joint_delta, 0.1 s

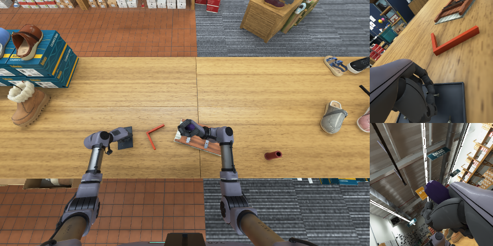R joints 4 -5 89 111 -86 -16, 383 34 1075, -53 83 20, 79 38 49, 0, tips 35 64 103, 21 39 66, 5 38 66, -11 34 63, -26 31 59. L joints 4 25 76 58 -61 -63, 442 381 769, 0 0 -100, -70 71 0, 0, tips 15 -41 107, 21 -52 109, 5 -43 70, -11 -40 61, -27 -37 56. Torso joints 558. Base. Head 0 69. Camera 216 0 1645, 36 0 -93, 0 -100 0

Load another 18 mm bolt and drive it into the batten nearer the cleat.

R500500501498500500500t500502499i500506493m500509491r500508492l498509487 L497502509499497507500t501498499i500504498m500500497r500499498l500499498
